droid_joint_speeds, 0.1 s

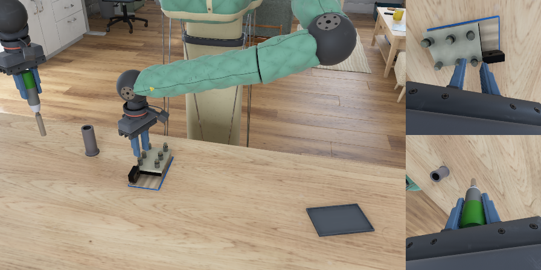R joints 85 64 -102 117 -100 76 -16, 665 -344 273, 0 1 -100, 94 -34 0, 31. L joints 68 23 -103 104 64 -75 -24, 617 -58 92, -1 0 -100, 94 -34 -1, 26. Torso joints 854. Base. Camera 1413 334 721, -81 -20 -55, -24 97 0

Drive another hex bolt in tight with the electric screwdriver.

[0.00, 0.00, 0.00, 0.00, 0.00, 0.00, 0.00, 1.00, 0.15, 0.32, 0.08, 0.34, 0.11, -0.11, -0.05, 0.76, 0.000, 0.000, 0.000, 0.00]
